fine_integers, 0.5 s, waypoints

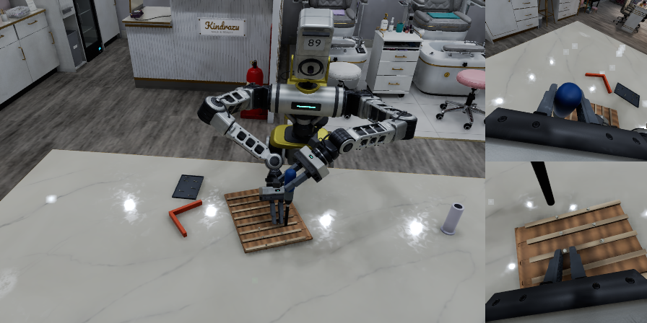R 526 -72 33, 58 15 -80, 34 -94 7, 14. L 600 -56 259, 42 -74 -53, -87 -49 0, 34. Base. Camera 1492 -57 940, -82 -12 -57, -15 99 0
52594,-7229,3287,-28892,-5437,-9832,1421,60037,-5616,25900,20574,-12015,11446,3426,0,0,0

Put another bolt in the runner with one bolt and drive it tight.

52836,-7930,5260,-28445,-5441,-10234,1421,59706,-5712,25796,20536,-12054,11428,26,-11,-2,0
